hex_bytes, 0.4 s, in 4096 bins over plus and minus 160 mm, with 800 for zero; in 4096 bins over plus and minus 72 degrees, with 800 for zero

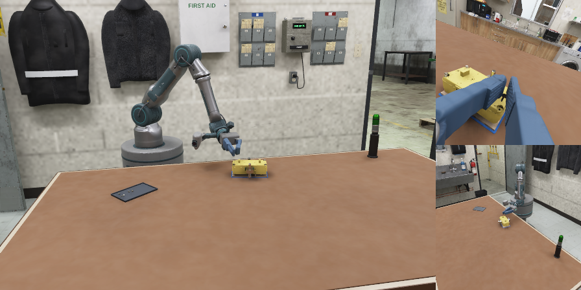R 61 454 1440, 27 19 -94, -96 -2 -28, 6. Base. Camera 550, -1 28 96, 100 2 0

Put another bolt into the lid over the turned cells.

7888067F5800800800FFF800800800
